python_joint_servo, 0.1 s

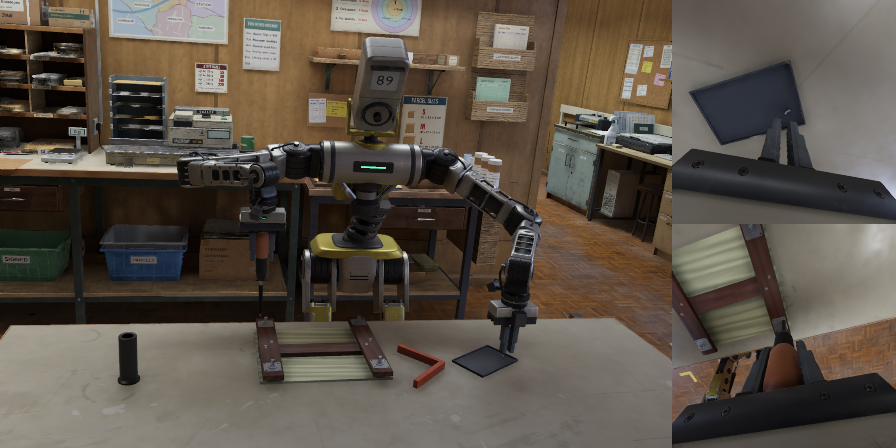R joints 70 75 -63 120 90 -99 44, 360 -321 986, -1 1 -100, 0 -100 -1, 34. L joints 56 44 -67 76 -112 82 -149, 503 299 801, 0 0 -100, -6 100 0, 10. Torso joints 421. Base. Camera 1874 -374 1515, -95 15 -28, 14 99 6
right.servo_j([1.214, 1.305, -1.097, 2.094, 1.564, -1.728, 0.763])
right.gripper.move(0.034)
left.servo_j([0.978, 0.771, -1.168, 1.318, -1.963, 1.437, -2.593])
left.gripper.move(0.010)
torso.move(0.421)
base.move(0.000, 0.000, 0.000)

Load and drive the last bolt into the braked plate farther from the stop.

right.servo_j([1.215, 1.305, -1.095, 2.094, 1.565, -1.730, 0.764])
right.gripper.move(0.025)
left.servo_j([0.990, 0.782, -1.197, 1.334, -1.948, 1.426, -2.839])
